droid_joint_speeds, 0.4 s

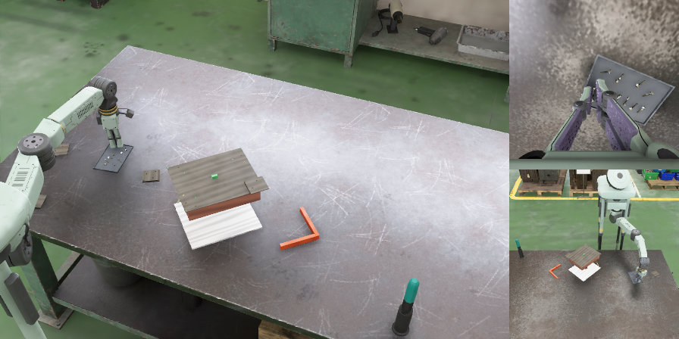R joints -31 90 91 36 89 90 55, 913 158 28, 0 -1 -100, -86 -50 1, 6. Torso joints 614. Base. Camera -396 -983 1448, 66 29 -69, 39 -92 -1

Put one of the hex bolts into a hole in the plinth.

[0.35, 0.00, 0.00, -0.71, 0.00, 0.01, 0.36, 1.00, 0.000, 0.000, 0.000, 0.000]
